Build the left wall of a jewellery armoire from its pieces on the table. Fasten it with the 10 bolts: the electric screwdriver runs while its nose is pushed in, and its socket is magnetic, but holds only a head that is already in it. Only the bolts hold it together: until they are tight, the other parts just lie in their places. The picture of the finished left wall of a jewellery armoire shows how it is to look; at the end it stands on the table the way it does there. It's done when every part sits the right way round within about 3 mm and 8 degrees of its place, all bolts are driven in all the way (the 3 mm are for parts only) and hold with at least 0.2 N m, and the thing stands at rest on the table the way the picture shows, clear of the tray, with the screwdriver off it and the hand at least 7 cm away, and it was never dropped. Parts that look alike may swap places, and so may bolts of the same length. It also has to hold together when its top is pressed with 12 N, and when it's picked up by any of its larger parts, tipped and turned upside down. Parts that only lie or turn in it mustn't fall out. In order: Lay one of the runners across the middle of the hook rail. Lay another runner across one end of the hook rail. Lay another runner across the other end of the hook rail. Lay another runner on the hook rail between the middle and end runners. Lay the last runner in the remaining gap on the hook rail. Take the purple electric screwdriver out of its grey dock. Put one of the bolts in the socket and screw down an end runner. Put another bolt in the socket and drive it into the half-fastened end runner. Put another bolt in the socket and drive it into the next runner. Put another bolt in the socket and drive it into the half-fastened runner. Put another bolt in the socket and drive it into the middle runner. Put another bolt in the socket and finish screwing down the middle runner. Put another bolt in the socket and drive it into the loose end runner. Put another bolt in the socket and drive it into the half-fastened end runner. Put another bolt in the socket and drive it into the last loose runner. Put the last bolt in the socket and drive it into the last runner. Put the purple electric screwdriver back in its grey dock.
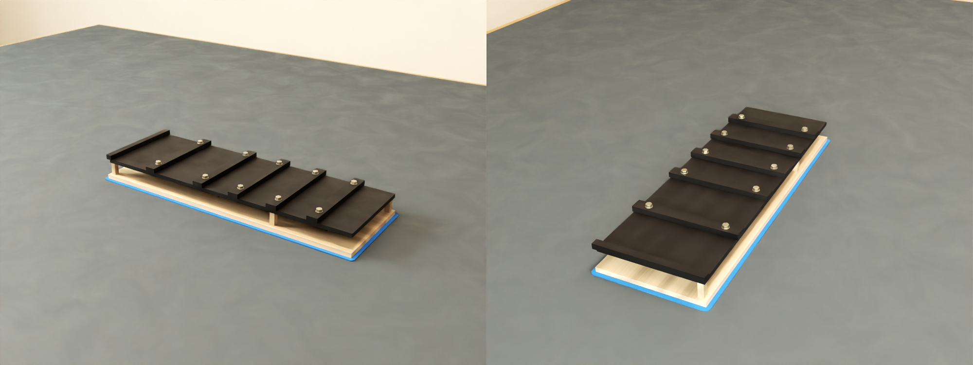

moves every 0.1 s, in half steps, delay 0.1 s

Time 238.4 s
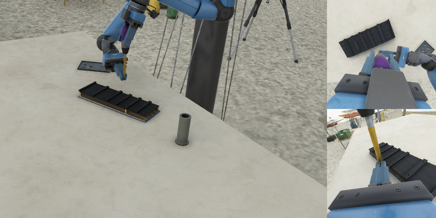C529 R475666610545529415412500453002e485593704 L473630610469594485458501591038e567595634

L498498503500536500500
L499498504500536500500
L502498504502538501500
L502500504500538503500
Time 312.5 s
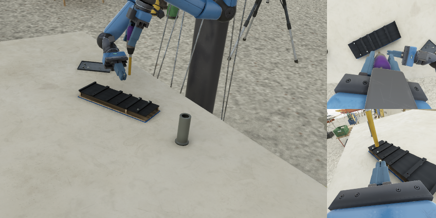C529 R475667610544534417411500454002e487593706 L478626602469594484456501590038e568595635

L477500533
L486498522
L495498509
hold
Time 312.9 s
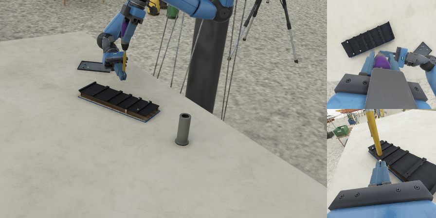C529 R475667610544534417411500454002e487593706 L472626609469594483454501589038e565595634

hold
L502498501
hold
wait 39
L502502501
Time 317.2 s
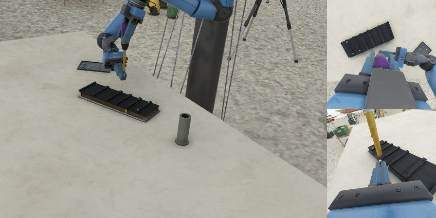C529 R475667610544534417411500454002e487593706 L473626609469594484454500589038e565595634

L502508504
L504512505
L502512504
L502512501
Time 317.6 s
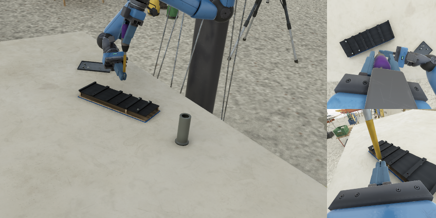C529 R475667610544534417411500454002e487593706 L473628610469594484454500589038e566595634

L502508501
L500504500
L502500501
L503500500
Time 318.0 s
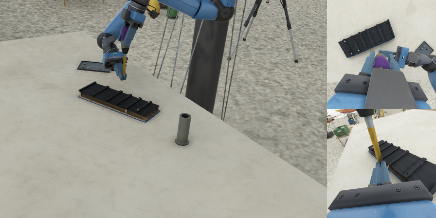C529 R475667610544534417411500454002e487593706 L473630610469594484454500589038e567595634

L503500500
hold
L500498500
R500498500 L498498499
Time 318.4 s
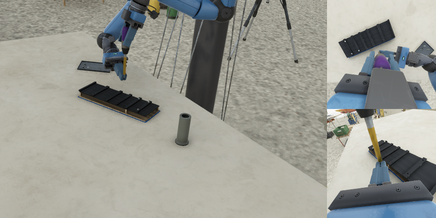C529 R475667610544534417411500454002e487593706 L473630609469594484454500589038e567595635

L497500500
L498500499
hold
L501498498
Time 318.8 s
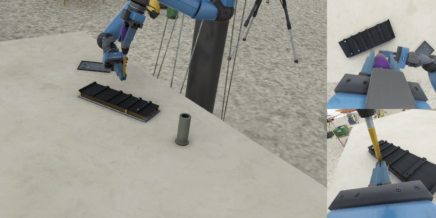C529 R475667610543534417411500454002e487593706 L473630609470594484454500589038e567595634

L503498500
hold
L502500501
L500500503
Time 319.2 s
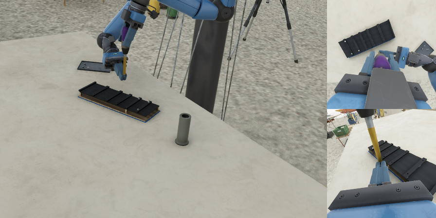C529 R475667610544534417411500454002e487593706 L473630609469594484454500589038e567595634

hold
hold
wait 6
L500500500500508500500
L499500502500520500500
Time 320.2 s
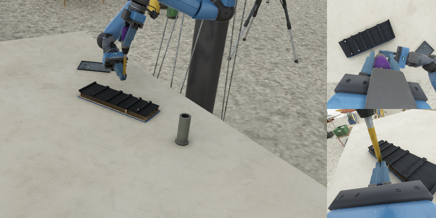C529 R475667610544534417411500454002e487593706 L473630609469594484454501589038e567595634

L500500503500530500500
L500498503500534500500
L499498504500536500500
L499498504500538500500
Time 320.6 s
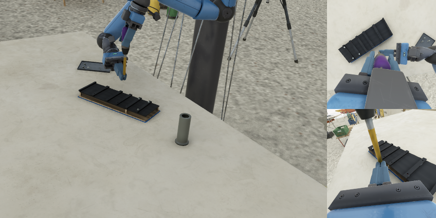C529 R475667610544534417411500454002e487593706 L473631610467594490473501596038e568595635

L499498504500538500500
L500498503500538500500
L502500504500538500500
L502498504499536502500
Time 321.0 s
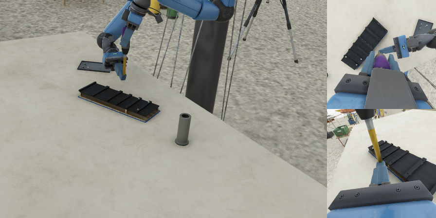C529 R475667610544534417411500454000e487593706 L473631611466594500502501600038e567595635

L500498503499518502500
L500500500502494501500
L500500500500488500500
hold
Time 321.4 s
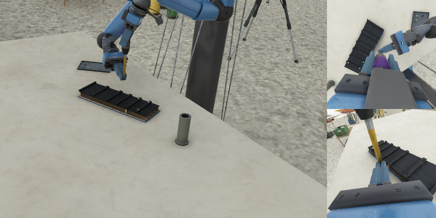C529 R475667610544534417411500454002e487593706 L473631611466594505515501599038e566595635

hold
L500500500502498501500
hold
hold
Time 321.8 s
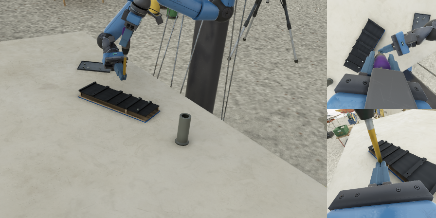C529 R475667610544534417411500454002e487593706 L473631611466594503512501599038e566595635

L500498500
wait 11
R500500500500500500514
R500500500500500500510
hold
hold
R502498501
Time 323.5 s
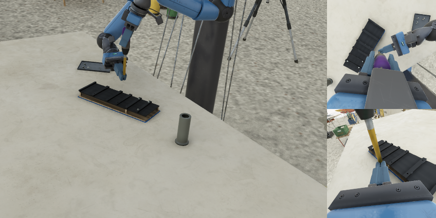C529 R475667610544534417411500454007e486593706 L473631611466594503512501599038e566595635

hold
hold
R493494515
R484486533502498501497
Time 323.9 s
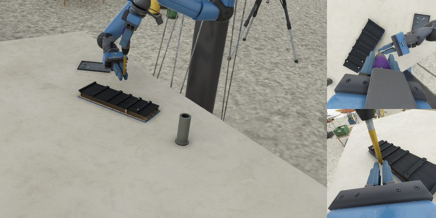C529 R475666611544534417411500454012e487593706 L473631611466594504511500599038e566595635

R479486550509482507505
R475492559520462513500 L500498500
R476500554527448521500 L503500482500498500500
R479506547530442526500 L509504459500494500500
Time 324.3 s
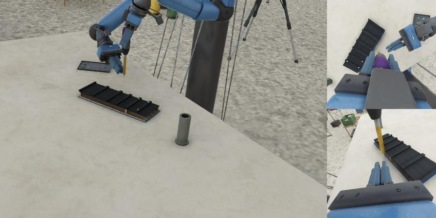C529 R470664622555545430421499438007e487594709 L473631611466594504511500599038e566595635

R480510542530440530500 L513508431500488500500
R478510541524440534500 L516510411500484500500
R477508540520440536500 L519508401498484499500
R472506539516440538500 L518508398498484499500
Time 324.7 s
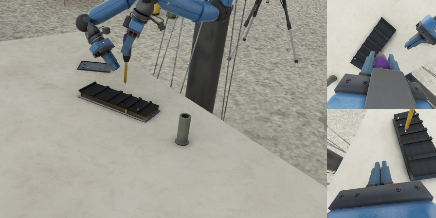C529 R465666631564570468455499411007e480592702 L476633594466594501502500600038e564595634

R469506537512438540500 L515508405497484500500
R467506536508438539500 L515510415497486500500
R466504534502438540500 L513512434500492500500
R466506534497438536500 L508514451500496500500
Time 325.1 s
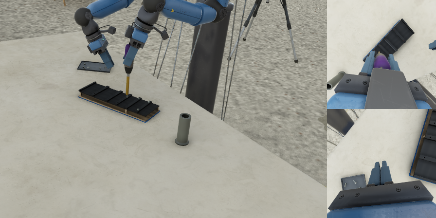C529 R458668639547588499500500400007e479590697 L479636575466594497492500600038e559595630

R466506534494436534500 L505510474
R463504535491436531500 L502500491
R464504533488434526500
R467504533486434522500
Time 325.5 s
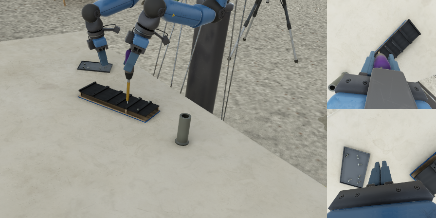C529 R450669646521597511546500411007e484592701 L480638569466594496491501600038e557594627

R468506531485432519500
R468510528486432515500
R468510528486432512500
R470508530485430509500
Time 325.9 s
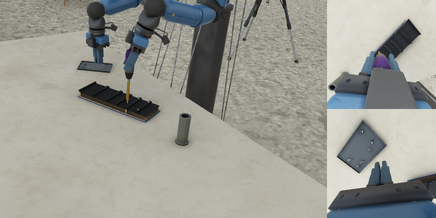C529 R443670653504600506584500446007e489594709 L480638570466594496491501600038e557594627

R473506532489430504500
R474506530490430503500
R474504530490430503500
R474504533492428501500
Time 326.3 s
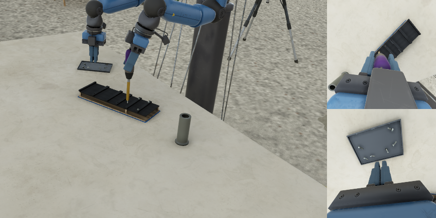C529 R437672660500600498600500496007e492595714 L480638570466594496491501600038e557594627

R471504534491428498500
R471504531492430497500
R472506529494432498500
R475510526494436498500
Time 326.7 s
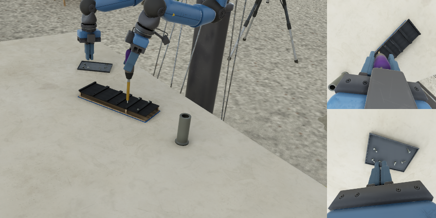C529 R431673667504600493588500548007e492595715 L480638570466594496491501600038e557594627

R483524519495454496500
R491534511498476499500 L502498501
R499526504
R500510500
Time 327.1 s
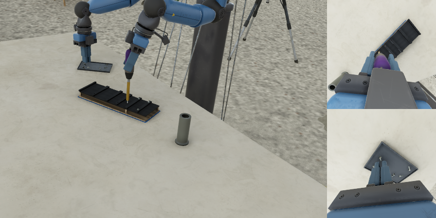C529 R427679670508599492571500571007e488594713 L480638570466594496491501600038e557594627

hold
hold
hold
hold
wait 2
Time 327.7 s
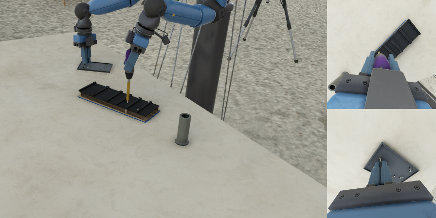C529 R427679670508599492571500571007e487594713 L480638570466594496491501600038e557594627

hold
hold
hold
hold
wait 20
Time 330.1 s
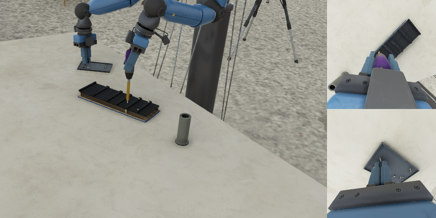C529 R427679670508599492571500571007e487594713 L480638570466594496491501600038e557594627

L502500501
L502506501
L502510501
L500510503
L500508503
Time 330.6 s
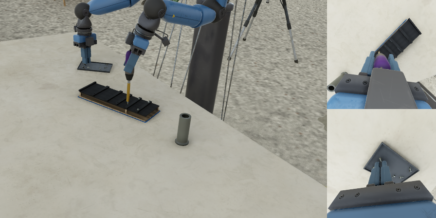C529 R427679670508599492571500571007e487594713 L480639570466594496491500600038e557595628

L502506501
L503504500
hold
L502500501
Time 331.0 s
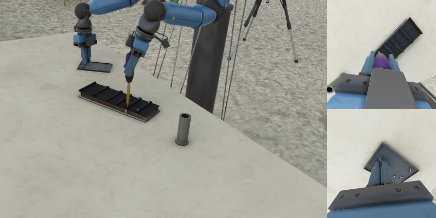C529 R427679670508599492571500571007e487594713 L481641570466594496491500600038e557595628

L500500503
L500500503
L502500501
L502500501
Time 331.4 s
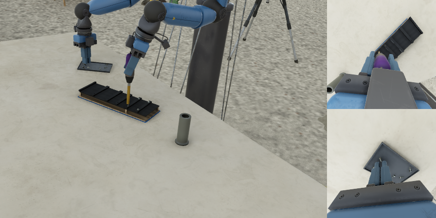C529 R427679670508599492571500571007e487594713 L481642570466594496491501600038e558595628

L500500503
L500500503
L502500501
L502500501
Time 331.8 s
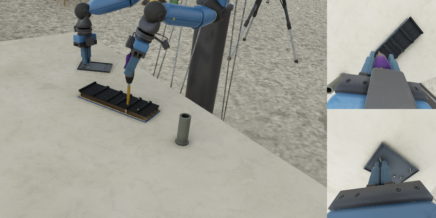C529 R427679670508599492571500571007e487594713 L481642570466594496491501600038e558595628

L500500500
L500502500
hold
hold
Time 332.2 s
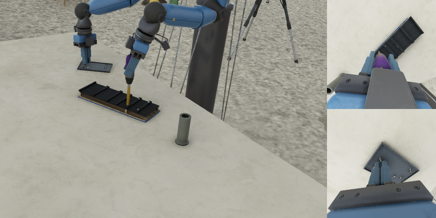C529 R427679670508599492571500571007e487594713 L481643570466594496491501600038e558595628

hold
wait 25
R500504500 L499500502
R499512502500502500500
R499516502 L499504502
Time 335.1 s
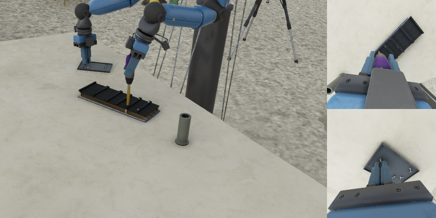C529 R427680670507599492571500571007e487594713 L481643570466594496491501600038e558595628

R502516501 L502506501
R500510500 L502508501
L499510502
L497512500
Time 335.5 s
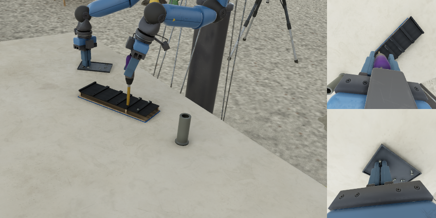C529 R427682670508599492571500570007e486594712 L481643570466594496491501600038e558595628

L498512499
L500512500
L502514501
L502516501
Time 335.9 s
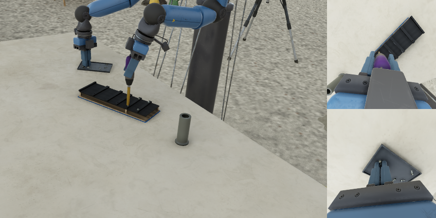C529 R427682670507599492571500570007e486594712 L481644570466594496491501600038e557595628

hold
hold
L499516502
hold
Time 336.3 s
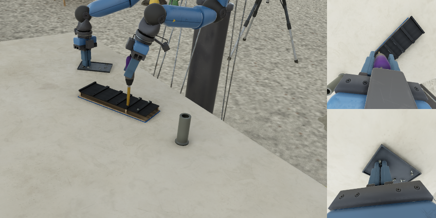C529 R427682671507599492571500570007e486594712 L481644570466594496491501600038e558595628

hold
hold
hold
hold
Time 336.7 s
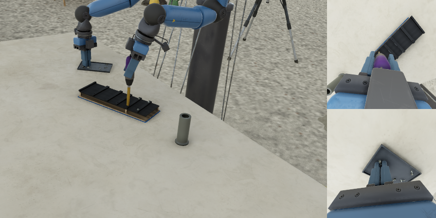C529 R427682671507599492571500570007e486594712 L481644570466594496491501600038e558595628

hold
hold
R500500497500500500493
hold
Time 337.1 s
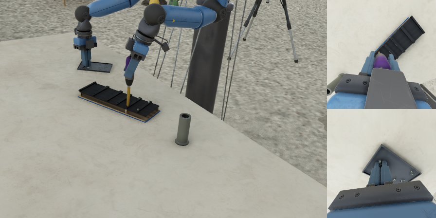C529 R427682671507599492571500570007e486594712 L481644570466594496491501600038e558595628

hold
hold
R500496500
R501476498500504500500
